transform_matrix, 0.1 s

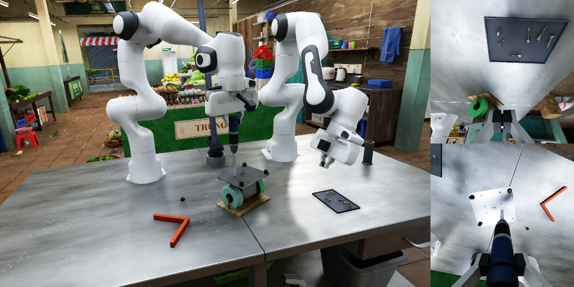R 433 -39 322, 0 0 -100, 31 -95 0, 31. L 498 290 141, 0 -41 -91, 100 5 -2, 3. Camera 1300 -319 541, -92 23 -31, 25 97 -5
right matrix: 0.949 0.314 -0.001 0.433 0.314 -0.949 0.004 -0.039 0.000 -0.004 -1.000 0.322; gripper: 0.031
left matrix: -0.053 0.999 -0.001 0.498 0.911 0.048 -0.409 0.290 -0.409 -0.023 -0.912 0.141; gripper: 0.003

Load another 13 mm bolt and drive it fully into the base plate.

right matrix: 0.950 0.314 0.004 0.433 0.314 -0.950 0.003 -0.039 0.004 -0.002 -1.000 0.315; gripper: 0.000
left matrix: -0.025 1.000 -0.002 0.493 0.839 0.020 -0.544 0.274 -0.543 -0.015 -0.839 0.163; gripper: 0.000
